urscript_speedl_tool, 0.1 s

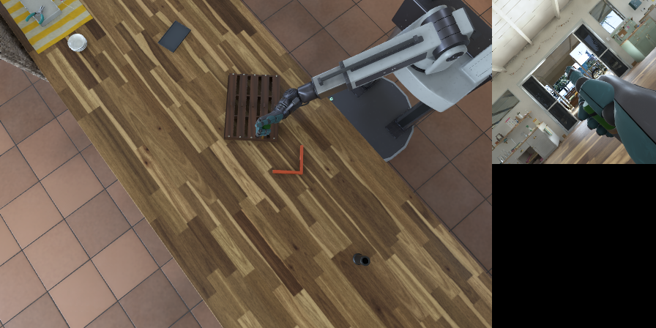R 56 1210 347, -5 -6 -100, -98 -20 6, 0, tips 66 95 79, 21 36 76, 5 33 74, -11 33 74, -28 39 74. Base. Camera 1434, -2 98 21, 100 2 0

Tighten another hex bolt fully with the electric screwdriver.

speedl(in_tool([-0.006, -0.088, 0.040, 0.08, -0.21, -0.44]), a=5)
rq_move(255)
set_thumb([0.000, 0.000, 0.000])
set_index([0.000, 0.000, 0.000])
set_middle([0.000, 0.000, 0.000])
set_ring([0.000, 0.000, 0.000])
set_little([0.000, 0.000, 0.000])
set_base([0.000, 0.000, 0.00])
